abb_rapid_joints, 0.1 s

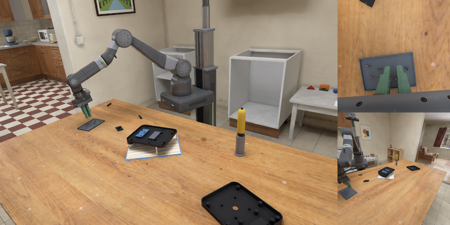R joints 5 64 50 9 75 -127, 694 -82 80, -13 18 -98, 87 49 -3, 11. Torso joints 449. Base. Camera 931 1305 630, -46 -79 -40, -85 53 -8
MoveAbsJ [4.8,64.1,50.0,9.3,74.6,-127.1], vmax, fine, tool0;
g_MoveTo 11.2;
Set_torso [448.9];
Set_base [0.0,0.0,0.0];

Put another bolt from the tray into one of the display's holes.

MoveAbsJ [4.9,65.0,49.9,6.8,72.2,-134.7], vmax, fine, tool0;
